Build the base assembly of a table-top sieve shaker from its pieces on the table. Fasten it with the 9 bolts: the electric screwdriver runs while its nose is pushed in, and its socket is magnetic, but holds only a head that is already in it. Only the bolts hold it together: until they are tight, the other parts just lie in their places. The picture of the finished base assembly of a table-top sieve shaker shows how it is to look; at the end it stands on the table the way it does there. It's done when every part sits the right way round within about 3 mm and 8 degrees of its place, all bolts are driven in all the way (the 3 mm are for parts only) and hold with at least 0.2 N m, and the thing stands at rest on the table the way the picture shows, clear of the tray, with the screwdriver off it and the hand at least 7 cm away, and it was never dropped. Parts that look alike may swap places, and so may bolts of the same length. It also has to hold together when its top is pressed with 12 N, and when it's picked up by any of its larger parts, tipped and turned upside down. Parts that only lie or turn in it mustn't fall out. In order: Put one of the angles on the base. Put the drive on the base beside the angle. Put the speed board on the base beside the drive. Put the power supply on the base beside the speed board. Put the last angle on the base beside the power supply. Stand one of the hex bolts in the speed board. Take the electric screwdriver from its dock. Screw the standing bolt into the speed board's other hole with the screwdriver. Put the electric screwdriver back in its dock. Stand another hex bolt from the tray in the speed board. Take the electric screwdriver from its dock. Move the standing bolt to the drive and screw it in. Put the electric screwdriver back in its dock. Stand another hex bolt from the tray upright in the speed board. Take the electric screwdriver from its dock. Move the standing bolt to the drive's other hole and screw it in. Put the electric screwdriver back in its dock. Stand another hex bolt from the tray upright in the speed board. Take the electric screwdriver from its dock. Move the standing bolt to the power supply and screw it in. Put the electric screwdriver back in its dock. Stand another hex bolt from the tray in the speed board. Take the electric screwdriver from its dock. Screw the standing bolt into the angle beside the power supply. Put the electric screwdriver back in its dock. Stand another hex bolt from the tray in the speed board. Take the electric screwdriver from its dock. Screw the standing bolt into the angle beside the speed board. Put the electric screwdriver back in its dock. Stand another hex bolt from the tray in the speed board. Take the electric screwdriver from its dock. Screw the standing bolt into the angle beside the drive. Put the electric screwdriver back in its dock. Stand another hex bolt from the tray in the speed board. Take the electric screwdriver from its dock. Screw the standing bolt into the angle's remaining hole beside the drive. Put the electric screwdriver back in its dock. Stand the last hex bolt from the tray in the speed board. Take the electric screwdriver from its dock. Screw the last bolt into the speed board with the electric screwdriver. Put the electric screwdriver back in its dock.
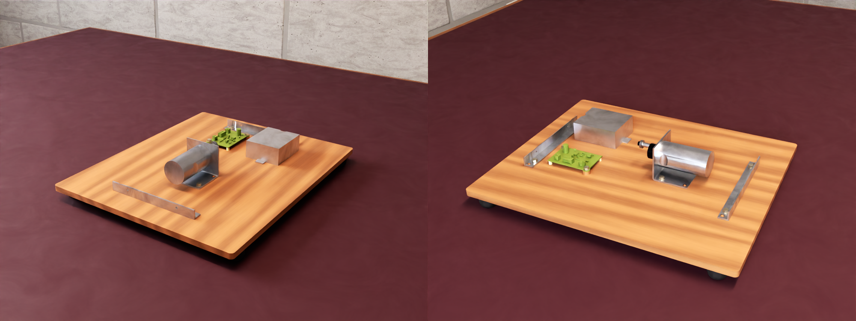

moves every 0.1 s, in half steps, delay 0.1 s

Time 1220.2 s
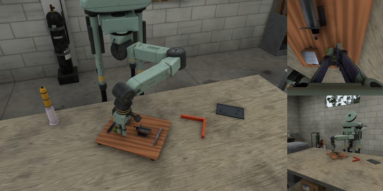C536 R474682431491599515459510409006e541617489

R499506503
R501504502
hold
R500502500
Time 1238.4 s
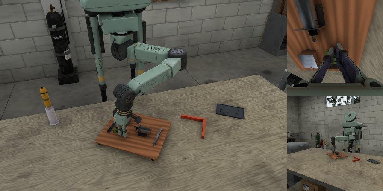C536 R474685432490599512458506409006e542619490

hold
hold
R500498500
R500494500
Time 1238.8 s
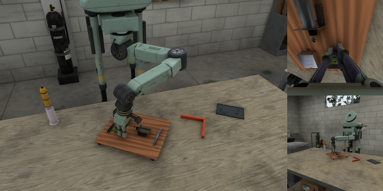C536 R474685432490599512458507409011e542619490

R500490500
R498484501
R494474501500504500500
R489464504498510501500
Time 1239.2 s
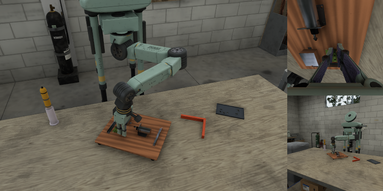C536 R474681432491599512457506410011e541617490

R479458507497518499540
R463454516499530498540
R444454523499540498540
R426462528496546498535e469486465
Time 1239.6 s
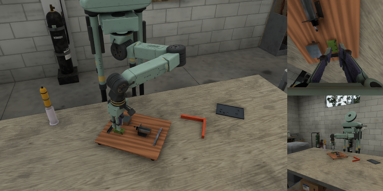C536 R466672435494599511439505421030e538612487

R412468536496552498500
R410476540497552499500
R409478542497550499500
R406478544496552500500
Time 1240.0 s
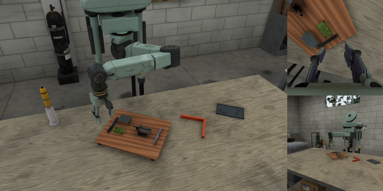C536 R447666444499600510414504449056e528609478

R407478543496552500500
R410476540497552502500
R413476538497550502500
R410476540497552502500
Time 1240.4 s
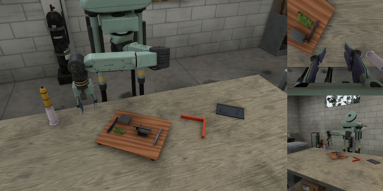C536 R425660454502600505400503491056e514605468

R407476543497552502500e421496458
R411476546498550504500
R414474547498550504500
R411474546498552504500
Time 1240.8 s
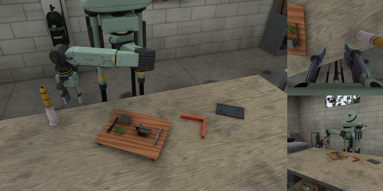C536 R408655463502600503403502525056e496603461

R413478540498550504500
R420482534498544504500
R434484526498536504500
R454488517499524503500
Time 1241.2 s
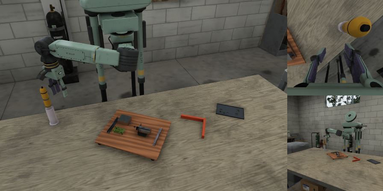C536 R391651471501600500417501556056e479601457

R473492509499514503500
R488496502
hold
hold
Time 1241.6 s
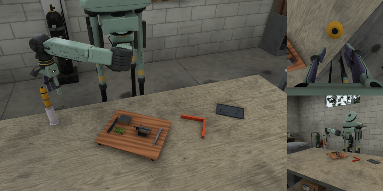C536 R387650472500600500421500561056e475601457

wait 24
R496502493
R489504485
R484508477
R478512469
